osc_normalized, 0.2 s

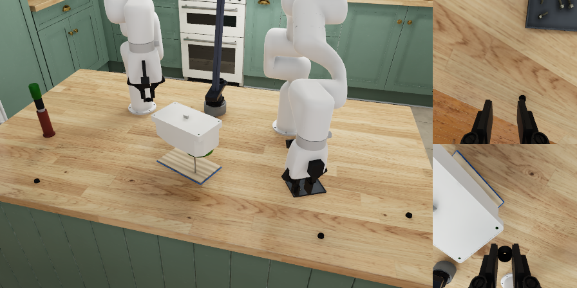R 409 -116 278, 0 -1 -100, 43 -90 0, 17. L 582 408 145, 0 0 -100, -51 86 0, 30. Camera 1362 370 815, -79 -21 -58, -26 97 0

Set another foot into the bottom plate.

[-0.013, 0.067, -0.142, 0.004, -0.004, -0.105, 0.69, 0.095, 0.206, -0.169, -0.001, 0.005, 0.112, 0.35]
